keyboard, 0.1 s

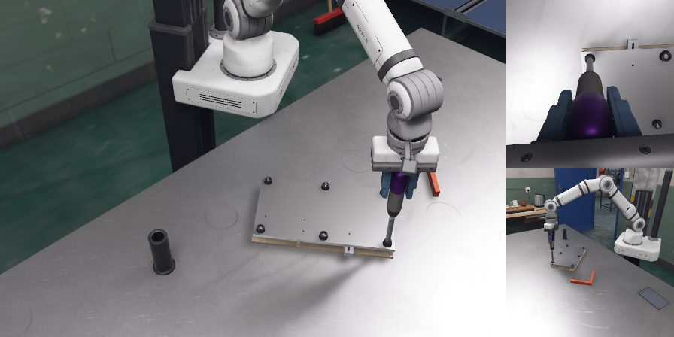R 282 693 635, 8 100 -3, -99 8 11, 34. Base. Camera 1651, 0 71 71, 100 0 0

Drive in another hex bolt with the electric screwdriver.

> d4 s1 j1 x34
